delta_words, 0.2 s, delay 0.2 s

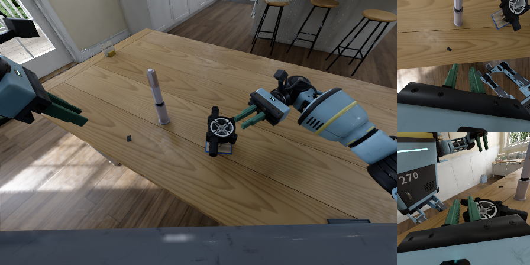R 125 331 280, -85 11 -51, -52 1 86, 20. L -264 240 219, 26 93 25, 70 0 -72, 26. Base. Head -1 54. Camera 1246, 0 81 59, 100 0 0

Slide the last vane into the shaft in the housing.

R right 40 up 47 near 25 tipaway 7 cw 21 tipright 19 L left 3 down 75 away 42 tipnear 6 ccw 24 tipleft 4
